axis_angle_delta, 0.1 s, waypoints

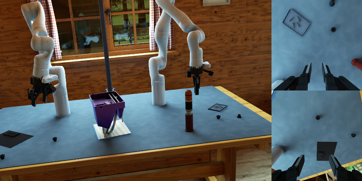R 428 -365 217, -18 -26 -95, 82 -57 0, 63. L 333 509 154, -1 -1 -100, 98 -21 0, 28. Camera 1786 22 599, -96 8 -27, 11 99 -8

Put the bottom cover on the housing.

right position: -0.7 -1.4 -1.0; rotation: -0.32 -0.22 -0.92 14.1
left position: -1.6 4.2 -3.0; rotation: 0.06 0.00 1.00 9.0; gripper: 3.1
